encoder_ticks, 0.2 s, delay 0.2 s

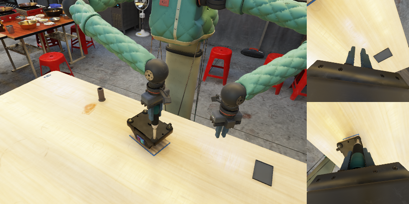R joints 88 4 -105 85 -91 74 11, 727 236 253, 0 0 -100, 94 -33 0, 32. L joints 70 76 -94 113 -105 70 -101, 616 496 181, 0 0 -100, -63 78 0, 18. Torso joints 844. Camera 1282 542 797, -70 -40 -60, -50 86 2
3048,2088,848,3013,1011,2891,2176,32,2839,2917,980,3334,857,2844,894,18,844

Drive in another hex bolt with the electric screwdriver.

3044,2088,847,3012,1009,2887,2174,0,2839,2917,980,3333,857,2844,893,18,844
